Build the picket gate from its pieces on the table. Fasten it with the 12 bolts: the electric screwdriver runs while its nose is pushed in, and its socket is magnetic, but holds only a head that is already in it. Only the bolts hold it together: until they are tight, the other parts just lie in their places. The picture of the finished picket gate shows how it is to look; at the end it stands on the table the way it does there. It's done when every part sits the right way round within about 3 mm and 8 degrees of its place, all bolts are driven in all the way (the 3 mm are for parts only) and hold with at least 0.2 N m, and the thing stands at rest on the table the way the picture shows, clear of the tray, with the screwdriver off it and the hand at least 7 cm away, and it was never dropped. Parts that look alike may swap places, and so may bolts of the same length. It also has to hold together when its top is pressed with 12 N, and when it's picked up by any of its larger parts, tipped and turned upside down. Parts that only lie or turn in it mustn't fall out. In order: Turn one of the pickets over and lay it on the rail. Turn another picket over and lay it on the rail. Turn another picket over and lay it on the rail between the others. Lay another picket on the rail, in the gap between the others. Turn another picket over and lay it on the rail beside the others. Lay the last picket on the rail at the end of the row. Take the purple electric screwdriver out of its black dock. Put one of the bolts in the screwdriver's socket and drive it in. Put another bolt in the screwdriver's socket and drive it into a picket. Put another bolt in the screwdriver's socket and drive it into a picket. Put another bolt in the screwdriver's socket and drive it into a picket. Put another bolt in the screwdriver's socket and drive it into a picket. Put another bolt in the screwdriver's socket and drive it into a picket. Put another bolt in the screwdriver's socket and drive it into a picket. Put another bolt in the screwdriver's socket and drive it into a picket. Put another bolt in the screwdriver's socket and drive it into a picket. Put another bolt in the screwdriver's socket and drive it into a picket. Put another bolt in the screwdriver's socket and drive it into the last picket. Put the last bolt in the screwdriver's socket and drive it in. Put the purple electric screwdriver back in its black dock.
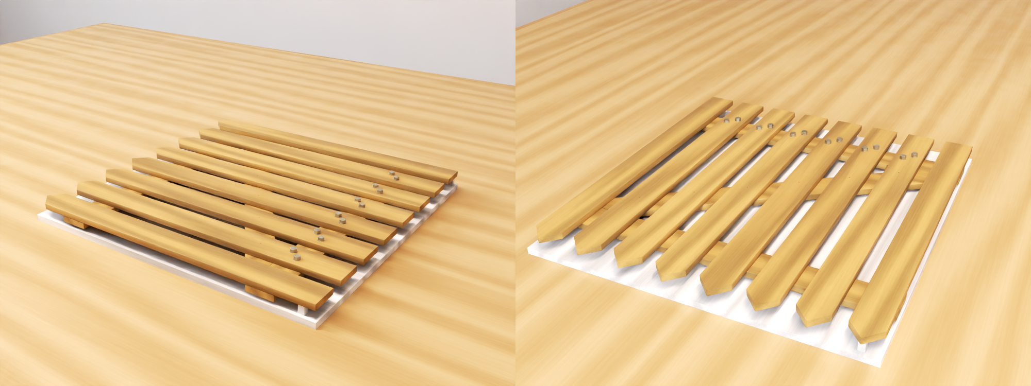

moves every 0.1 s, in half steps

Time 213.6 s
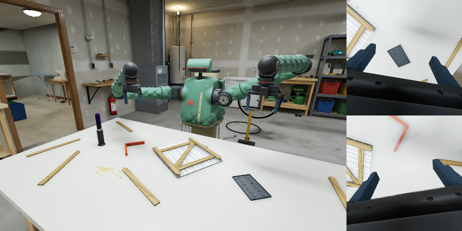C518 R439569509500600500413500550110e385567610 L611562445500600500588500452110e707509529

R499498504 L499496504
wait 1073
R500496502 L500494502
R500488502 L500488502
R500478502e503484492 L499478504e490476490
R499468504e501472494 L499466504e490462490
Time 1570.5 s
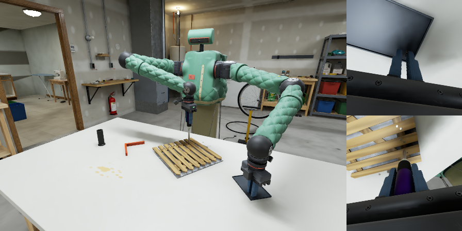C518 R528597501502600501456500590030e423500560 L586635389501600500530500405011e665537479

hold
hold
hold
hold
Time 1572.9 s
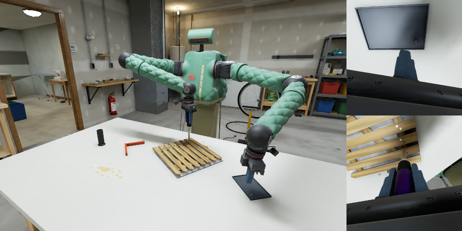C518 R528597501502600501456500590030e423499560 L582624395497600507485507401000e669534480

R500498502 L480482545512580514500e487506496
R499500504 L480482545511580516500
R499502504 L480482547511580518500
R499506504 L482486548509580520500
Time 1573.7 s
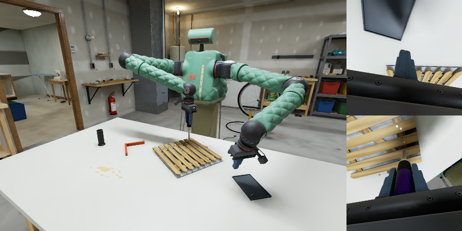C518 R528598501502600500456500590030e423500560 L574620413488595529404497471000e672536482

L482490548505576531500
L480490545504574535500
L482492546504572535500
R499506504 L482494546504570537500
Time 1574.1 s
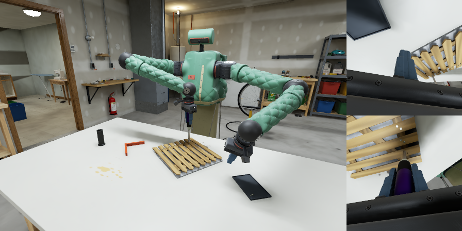C518 R528598501502600500456501590030e423500560 L570618422484590539407473524000e673539482

L480496547503570541500
L480496545501570543500
L482496546501568543500e484522497
L482498546500568545500
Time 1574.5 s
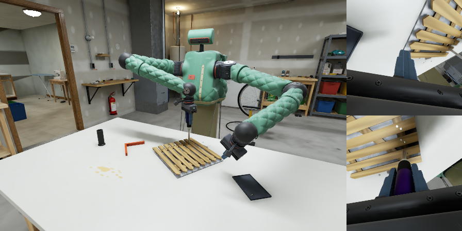C518 R528598501502600501456500590030e423500560 L565618433480583551449446567000e673543483

L482500546500568549500
R499506504 L482502546499566553500
L484500546497562552500
L482500546497562554500
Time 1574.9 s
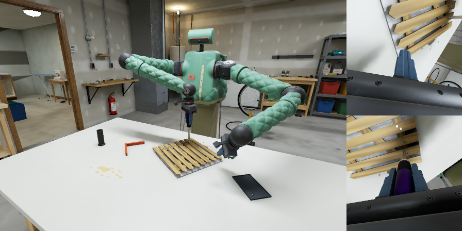C518 R528599501502600501456500590030e423501559 L562619443477576561509440579000e674549485

L482500546496560556500
R499506504 L482504544496560558500
L482506544496558560500e482534501
L482506544494556560500
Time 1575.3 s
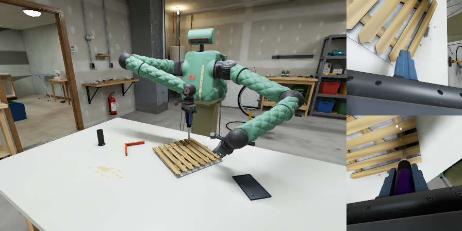C518 R528599501502600501456500590030e423501559 L558620452474567569563458565000e673555486

L482508544493554562500
L483512540494548558500
L486518536496540548500
L492514523496524532500
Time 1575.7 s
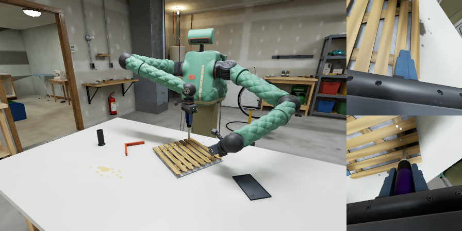C518 R528599501502600501456500590030e423501559 L556623459473560575591491540000e672562488

hold
L500498502500502502500
hold
hold
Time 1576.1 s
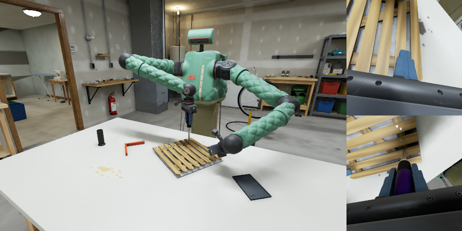C518 R528599501502600501456500590030e423501559 L556624459473559576592493538000e672563489

hold
hold
hold
hold
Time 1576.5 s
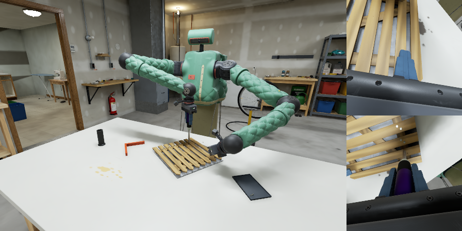C518 R528599501502600501456500590030e423501559 L555624459473559576592493538000e672563488

hold
hold
hold
L499496504
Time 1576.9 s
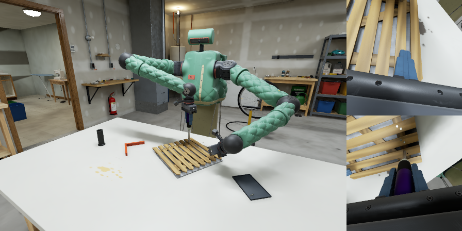C518 R528599501502600501456500590030e423501559 L555624459473559576592493538000e672563488

hold
hold
hold
hold
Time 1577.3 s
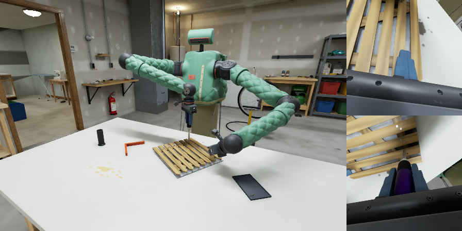C518 R528599501502600501455500589030e423501559 L555624460473559576592493538000e672563489

hold
hold
hold
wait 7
L499504504499502504500
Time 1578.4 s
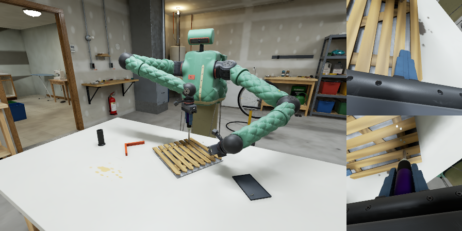C518 R528599501502600501456500590030e423501559 L555624460473559576592493538000e672563489

R499504504 L497518508499506508500
L497524508498506510500
L499522506
L501516504
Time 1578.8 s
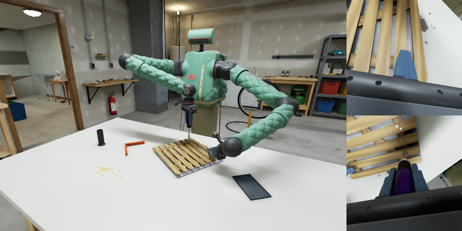C518 R528599501502600501456500590030e423501559 L555628460472558576593499536000e671566489

R499504506 L499508504
hold
L500500502
R499506504
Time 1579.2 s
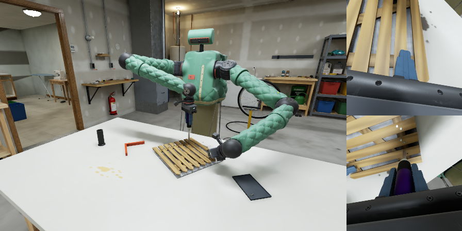C518 R528599501502600500456501590030e423501559 L555630460472558576593499536000e671566489

hold
hold
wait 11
R499502504
hold
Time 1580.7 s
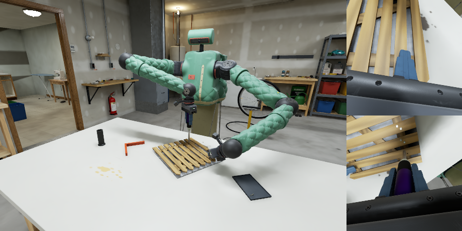C518 R528599501502600500456501590030e423501559 L555630460472558576593499536000e671566489

R499500504
R499498504
R499498504
R499498504
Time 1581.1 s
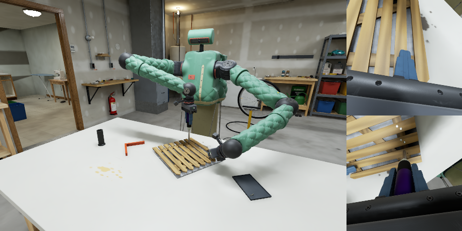C518 R528599501502600501456500590030e423501559 L555630460472558576593499536000e671566489

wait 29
R499500504
R499502504
R499504504
R499504504
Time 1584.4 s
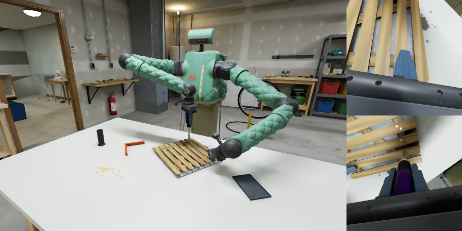C518 R528599501502600500456501590030e423501559 L555630460472558576593499536000e671566489

R499506504
R499506504
hold
hold
